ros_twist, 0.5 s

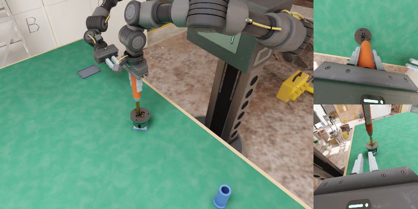R 477 -261 180, -2 96 -29, 100 2 1, 17. L 507 -61 219, 0 0 -100, 0 -100 0, 33. Base. Camera 885 548 827, -44 -56 -71, -78 62 0

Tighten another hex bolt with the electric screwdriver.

right_twist: {linear: {x: 0.000, y: 0.000, z: 0.000}, angular: {x: 0.00, y: 0.00, z: 0.00}}
right_gripper: {position: 0.017}
left_twist: {linear: {x: -0.001, y: 0.001, z: -0.004}, angular: {x: 0.00, y: 0.00, z: 0.00}}
left_gripper: {position: 0.000}
cmd_vel: {linear: {x: 0.000, y: 0.000}, angular: {z: 0.000}}
